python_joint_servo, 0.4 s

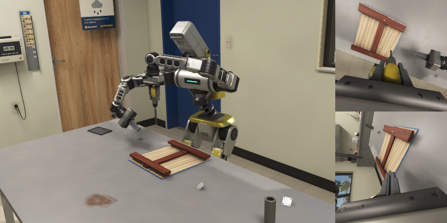R joints 74 63 -93 97 -34 51 -28, 433 -153 878, 0 87 -49, 49 -42 -76, 2. L joints 116 11 -91 80 -66 98 71, 430 -3 1079, 1 0 -100, 0 -100 0, 34. Torso joints 357. Base. Camera 1685 1253 1529, -70 -65 -29, -67 74 -5
right.servo_j([1.286, 1.096, -1.629, 1.685, -0.591, 0.893, -0.492])
right.gripper.move(0.002)
left.servo_j([2.028, 0.191, -1.593, 1.400, -1.149, 1.706, 1.231])
left.gripper.move(0.034)
torso.move(0.357)
base.move(0.000, 0.000, 0.000)

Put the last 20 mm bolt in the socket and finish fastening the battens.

right.servo_j([1.021, 0.910, -1.365, 1.672, -0.499, 0.783, -1.210])
right.gripper.move(0.000)
left.gripper.move(0.025)
